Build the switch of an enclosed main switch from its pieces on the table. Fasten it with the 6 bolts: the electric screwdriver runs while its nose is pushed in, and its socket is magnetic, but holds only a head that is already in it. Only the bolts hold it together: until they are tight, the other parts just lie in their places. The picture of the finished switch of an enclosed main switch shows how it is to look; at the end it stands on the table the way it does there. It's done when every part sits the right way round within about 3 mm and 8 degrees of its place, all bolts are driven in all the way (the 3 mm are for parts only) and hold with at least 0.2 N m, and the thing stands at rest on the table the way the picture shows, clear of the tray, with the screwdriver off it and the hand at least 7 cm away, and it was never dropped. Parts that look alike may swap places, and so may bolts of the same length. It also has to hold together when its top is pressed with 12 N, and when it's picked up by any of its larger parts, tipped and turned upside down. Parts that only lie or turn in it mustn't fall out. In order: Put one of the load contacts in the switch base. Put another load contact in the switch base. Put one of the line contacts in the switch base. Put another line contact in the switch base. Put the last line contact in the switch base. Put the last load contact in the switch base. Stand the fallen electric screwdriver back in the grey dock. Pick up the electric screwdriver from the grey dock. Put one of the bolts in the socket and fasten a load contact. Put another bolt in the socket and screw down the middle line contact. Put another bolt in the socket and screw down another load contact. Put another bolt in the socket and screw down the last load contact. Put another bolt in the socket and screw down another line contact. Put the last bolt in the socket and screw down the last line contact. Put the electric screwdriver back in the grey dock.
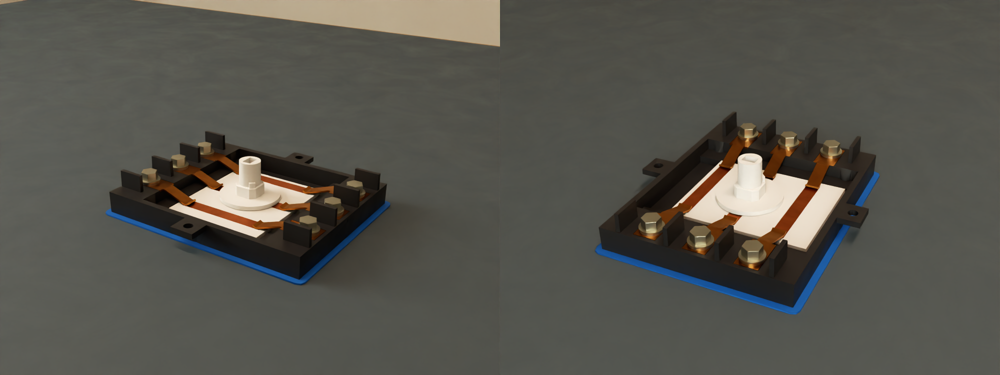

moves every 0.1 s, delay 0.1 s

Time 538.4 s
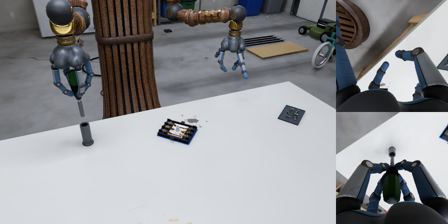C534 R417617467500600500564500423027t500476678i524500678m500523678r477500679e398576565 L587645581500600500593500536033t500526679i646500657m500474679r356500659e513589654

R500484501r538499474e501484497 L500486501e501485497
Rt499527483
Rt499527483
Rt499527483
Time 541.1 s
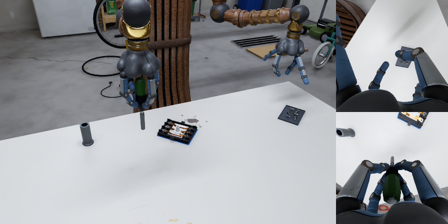C534 R481612436500600500565500424027t500476678i524500678m500523678r477500679e460573534 L649641553500600500593500537033t500526679i646500657m500474679r356500659e573585625

Rt499527483
Rt499527483i465499477m499462473
Rt499527483
Rt499527483
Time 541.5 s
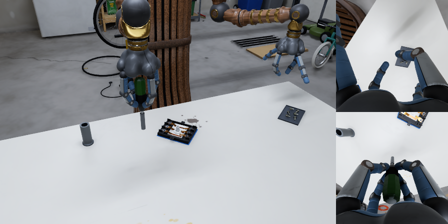C534 R480612437500600500565500424027t500476678i524499678m500523678r477500679e460573534 L648640553500600500593500538033t500526679i646500657m500474679r356500659e573585624

Rt499527483
Rt499527483
Rt499527483
Rt499527483
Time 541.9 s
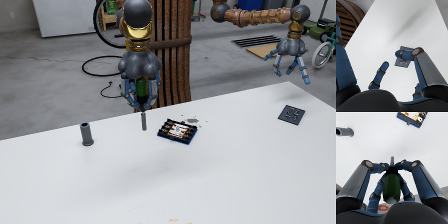C534 R481612436500600500565500424027t500476678i524499678m500523678r477500679e460573534 L649641553500600500593500538033t500526679i646500657m500474679r356500659e573585624

Rt499527483
Rt499527483
Rt499527483r538498474
Rt499527483
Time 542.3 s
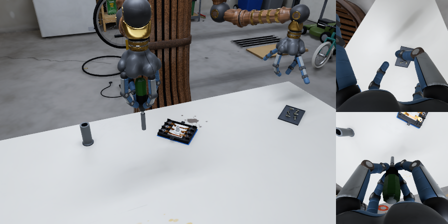C534 R480612436500600500565500424027t500476678i524499678m500523678r477500679e460573534 L649640553500600500593500538033t500526679i646500657m500474679r356500659e573585624

Rt499527483
Rt499527483
Rt499527483
Rt499527483
Rt499527483
Rt499527483
Rt499527483
Rt499527483
Rt499527483
Rt499527483
Rt499527483
Rt499527483
Rt499527483
Rt499527483
Rt499527483
Rt499527483
Rt499527483
Rt499527482
Rt499527482
Rt499527483
Rt499527483
Rt499527483
Rt499527483
Rt499527483
Rt499527483
Rt499527483
Rt499527483
Rt499527483
Rt499527483
Rt499527483
Rt499527482r538499474
Rt499527482
Rt499527483i465498478
Rt499527483
Rt499527483
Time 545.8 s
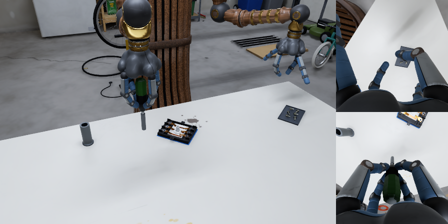C534 R480612436500600500565500424027t500476678i524499678m500523678r477499679e460573534 L649640553500600500593500538033t500526679i646500657m500474679r356500659e573585624

Rt499527483 Lt500501500m500499500
Rt499527483 Lt500512504m500488504
Rt499527483 Lt500539508m500461508
Rt499527482 Lt500560506m500434505
Rt499527482 Lt500561499m500431497
Rt499527483 Lt500547492m500449492
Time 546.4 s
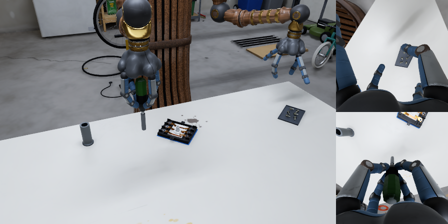C534 R480612436500600500565500424027t500476678i524499678m500523678r477499679e460573534 L649640553500600500593500538126t500573687i646500657m500428687r356500659e573585624

Rt499527483 Lt500527493
Rt499527483 Lm500490496
Rt499527483
Rt499527483
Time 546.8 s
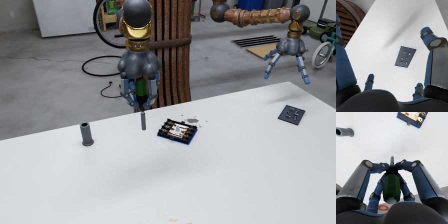C534 R480612436500600500565500424027t500476678i524499678m500523678r477499679e460573534 L649640553500600500593500538195t500610679i646500657m500391679r356500659e573585624

Rt499527483
Rt499527483
Rt499527483
Rt499527483
Rt499527483
Rt499527483
Rt499527483
R500498502t499527483 Lt500498500m500502500r498500498
R500501507500499498500t499527483 L501500499500498500500t500496501i499500501m500506502r499500499
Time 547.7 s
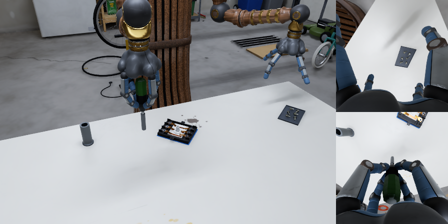C534 R480612436500600500565500424027t500476678i524499678m500523678r477499679e460573534 L649640553500600500593500538195t500610679i646500657m500391679r356500659e573585624

R501504513501497496500t499527483 L502501497500495500500t500493502i496500503m500511503r502500502
R502509522501494493500t499527483 L503503494500491500500t500491502i493500506m500513504r507500505
R503513530501492490500t499527483 L505504492500488500500t500495501i492500506m500507502r509500507
R504518538501490487500t499527483 L507504489500485500500t500495500i492500506m500507501r509500507
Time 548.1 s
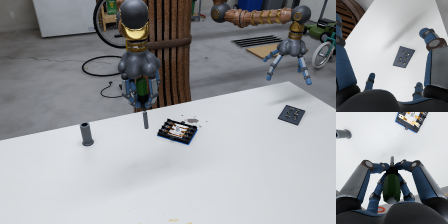C534 R482616443508600502570495429027t500476678i524499678m500523678r477499679e458577543 L650642551500600500588500547180t500602681i641500661m500402682r362500664e574585621

R505522544501488486500t499527483 L508505486500483500500t500499500i492500506m500501500r505500503
R505523547500488485500t499527483 L508506485500482500500t500497500i492500505m500505500r502500501
R505522547500489484500t499527483 L508506485500482499500i492500505m500501499
R504522546499489484500t499527483i466499478 L508506486500482499500t500495500i492500505m500506500r505500503
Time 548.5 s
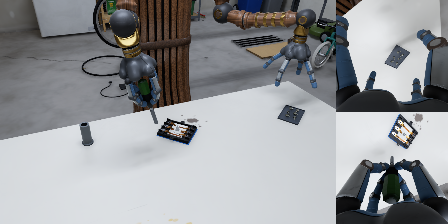C534 R485626463529596505579479442027t500476678i524499678m500523678r477499679e455583563 L654644544500600500573500569172t500598681i632500668m500407682r370500670e577583612

R505523545498489484500t499527483 L508507486499482500500t500497499i493500504m500502499r506500504
R504523544498489484500t499527483 L508507486499482500500t500495499i494500504m500506499
R503523545497489484500t499527483 L508507487500482499500t500498499i494500504m500502499r504500502
R503522545496490484500t499527483 L509506486500482499500t500494500i495500503m500506500r500501500
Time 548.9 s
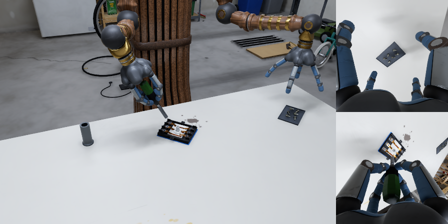C534 R488636483550586509580458457027t500476678i524499678m500523678r477499679e454585583 L657648537500600500550500587161t500593680i624500673m500412681r376500674e579582605

R504522546496490484500t499528483 L509506485500482500500t500496499i493500504m500503499r500500499
R505523545496490484500t499528483 L508506485500482499500t500494500m500507500r501500500
R506523544495491484500t499528482 L508505485500482499500t500499499i495500502m500501499
R506523544495492484500t499528482 L508505486499482499500t500498500i498500501m500503500r504500502
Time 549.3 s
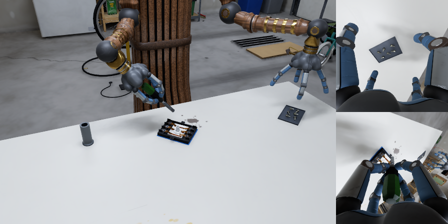C534 R491646503568572513572436472027t500476678i524499678m500523678r477499679e454585599 L661651530500600501523499597150t500587680i617500677m500417681r377500674e582579596

R504522542494493485500t499528482 L508506487499482500500t500501500m500498500r505500502
R503518536495495488500t499528482 L508506487500483500500t500498500m500503500
R502513528496496491500t499528482 L508506486500483499500t500501500i499500500m500499500r504500502
R501508518497497494500t499528482 L508506486500482499500t500498500i500500499m500503500
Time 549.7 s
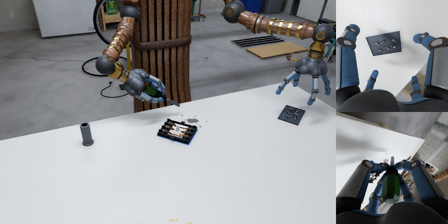C534 R493655520581557514559421485027t500476678i524499678m500523678r477499679e454583608 L665654524500600501495499600149t500586680i616500677m500418681r382500676e585575588

R501504510499499497500t499528482 L507506486500482500500t500501500i499500500m500499500r502500501
Rt499528482m499463474 L507505487500485499500t500497500i501500500m500503500r501500500e505490481
R499499501t499528482 L506504490500488499500t500499500m500499500r501500500
Rt499528482 L503502493499491499500t500497500m500503500
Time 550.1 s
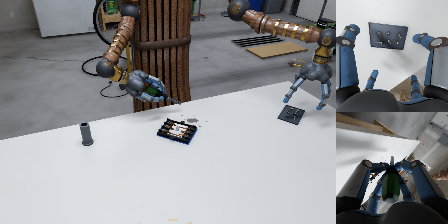C534 R494657523583554515555418487027t500476678i524499678m500523678r477499679e454583609 L669658518500600501470499595146t500585680i616500677m500419681r385500677e588571580

Rt499528482 L502501497499495500500t500497500m500504500
Rt499528482 L501500499500498500500
Rt499528482 Lt500497500m500504499
Rt499528482 Lt500497500m500504499
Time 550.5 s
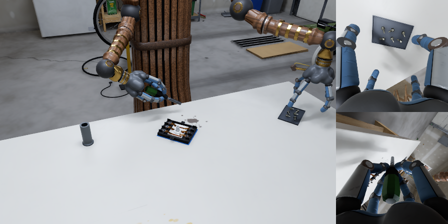C534 R494657523583554515556418487027t500476678i524499678m500523678r477499679e454583609 L670658516500600501463499593140t500582680i616500677m500423681r385500677e589570579

Rt499528482 Lt500497500
Rt499528482 Lt500496500m500504500
Rt499528482 Lt500496500m500504500
Rt499528482 Lt500496499
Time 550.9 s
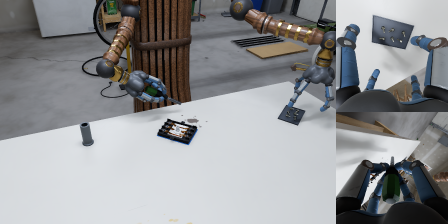C534 R494657523583554515556418487027t500476678i524499678m500523678r477499679e454583609 L670658516500600501463499593132t500578680i616500677m500427680r385500677e589570579

Rt499528482 Lt500497499m500504499
Rt499528482 Lt500497499
Rt499528482 Lt500497500m500504499
Rt499528482i466498478 Lt500497500m500503500
Rt499528482 Lt500497500m500503500
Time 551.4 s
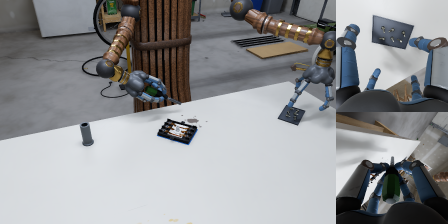C534 R494657523583554515556418487027t500476678i524499678m500523678r477499679e454583609 L670658516500600501463499593121t500573679i616500677m500432679r385500677e589570579

Rt499528482 Lt500497500m500503500
Rt499528482
Rt499528482 Lt500498500m500503500
Rt499528482 Lt500498500
Rt498528482
Rt498528482 Lt500498499m500502499
Rt498528482 Lm500502499
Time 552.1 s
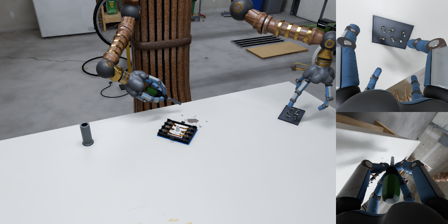C534 R494657523583554515556418487027t500476678i524499678m500523678r477499679e454583609 L670658516500600501463499593109t500567678i616500677m500438678r385500677e589570579

Rt498528482 Lt500498500
Rt498528482 Lm500501500
Rt498528482 Lm500501500
Rt498528482 Lt500499500
Rt498528482 Lt500498500m500502500
Rt498528482 Lt500497500m500503500
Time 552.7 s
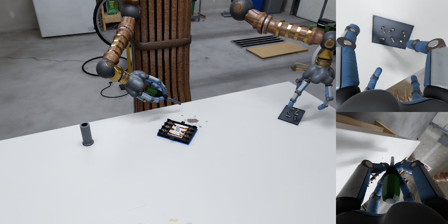C534 R494657523583554515556418487027t500476678i524499678m500523678r477499679e454583609 L670658516500600501463499593107t500566679i616500677m500439678r385500677e589570579

Rt498528482 Lt500490499m500510499
Rt498528482 Lt500490499m500511499
Rt498528482 Lt500490499m500510499
Rt498528482 Lt500491499m500509499
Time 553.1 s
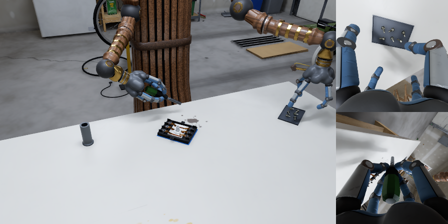C534 R494657523583554515556418487027t500476678i524499678m500523678r477499679e454583609 L670658516500600501463499593089t500556678i616500677m500448677r385500677e589570579

Rt498528482 Lt500492499m500508499
Rt498528482 Lt500488499m500512498
Rt498528482 Lm500511498
Rt498528482 Lt500489497m500512495
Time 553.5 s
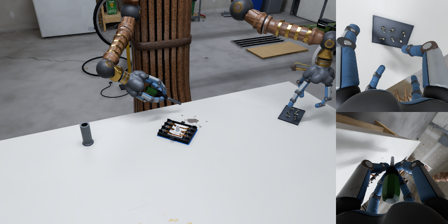C534 R494657523583554515556418487027t500476678i524499678m500523678r477499679e454583609 L670658516500600501463499593066t500545677i616500677m500459676r385500677e589570579

Rt498528482
Rt498528482
Rt498528482 Lt500498498m500502498
Rt498528482
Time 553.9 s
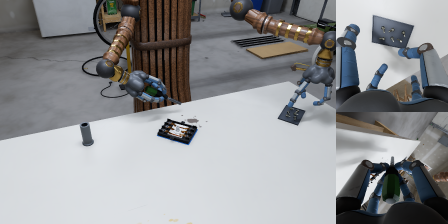C534 R494657523583554515556418487027t500476678i524499678m500523678r477499679e454583609 L670658516500600501463499593046t500535673i616500677m500469671r385500677e589570579

Rt498528482 Lt500499499
Rt498528482i467499479 Lm500500499
Rt498529482 Lt500498496m500502496
Rt498529482
Rt498528482 Lt500498496m500502496
Rt498528482 Lt500503499i515500492m500498495r484500491
Rt498529482m499464475 Lt500500494i530500481m500496496r469500480
Rt498529482 Lt500500496m500497498
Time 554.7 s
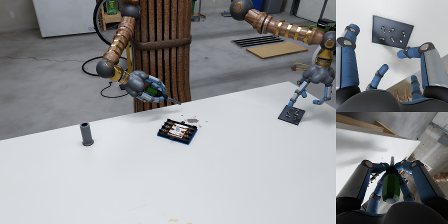C534 R494657523583554515556418487027t500476678i524499678m500523678r477499679e454583609 L670658516500600501463499593044t500534668i623500674m500471664r378500674e589570579

Rt498529482 L499500501500503500500i516500488m500497500
Rt498529482 L497501501500508500500t500501499i506500495m500501500
Rt498529482 L495503500500515500500
Rt498529482 L494504499499523500500t500498499i499500501m500505498r502500502
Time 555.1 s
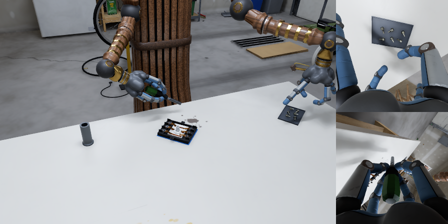C534 R494657523583554515556418487027t500476678i524499678m500523678r477499679e454583609 L669659516500600501472499596046t500534664i645500658m500468663r354500658e589571580

Rt498529482 L492506498499531500500t500495497i494500505m500507496r508500506
Rt498529482 L490507497500536500500i491500507m500508496
Rt498529482 L489507496500539500500i492500506m500505498r508500506
Rt498529482 L489507496500540500500t500498499i492500506m500503499r508500506
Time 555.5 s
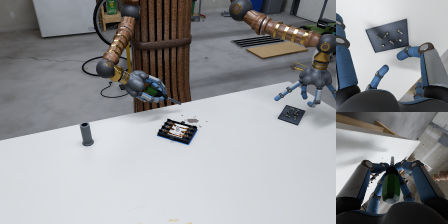C534 R494657523583554515556418487027t500476678i524499678m500523678r477499679e454583609 L666662514500600501522499598034t500529661i639500663m500476659r362500663e590572582

Rt498529482 L488508497499540500500t500497500i492500506m500502500r508500505
Rt498529481 L488508498499539500500t500497500i492500505m500503500r508500505
Rt498529481 L489508498500539500500i492500505m500502500r508500505
Rt498529481 L490508497500540500500t500498499i492500505m500503499r508500505e500499499
